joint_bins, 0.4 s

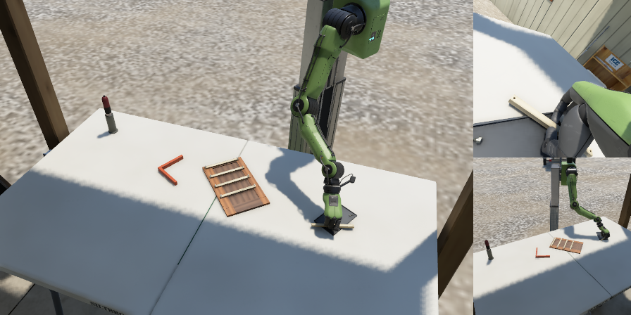R joints 1 33 64 -36 49, 447 -514 5, 5 -10 -99, 74 -66 11, 1, tips 18 35 106, 19 56 108, 7 44 64, -10 42 57. Torso joints 812. Base. Camera 994 -1402 1197, -60 47 -65, 62 78 -1

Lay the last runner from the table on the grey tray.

129 127 125 130 127 0 128 128 128 128 128 128 128 128 128 128 128 128 128 128 128 128
